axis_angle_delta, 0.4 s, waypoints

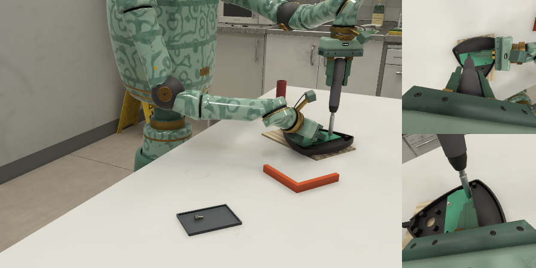R 536 5 36, 44 75 -49, 86 -51 0, 0. L 558 34 196, -1 0 -100, -80 -60 1, 34. Base. Camera 777 -1150 455, -46 82 -34, 87 49 0

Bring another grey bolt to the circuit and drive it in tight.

right position: -0.1 0.0 -0.4; rotation: -0.81 0.57 0.13 0.7
left position: 0.1 0.0 -0.7; gripper: 2.4
base: 0.0 0.0 0.0
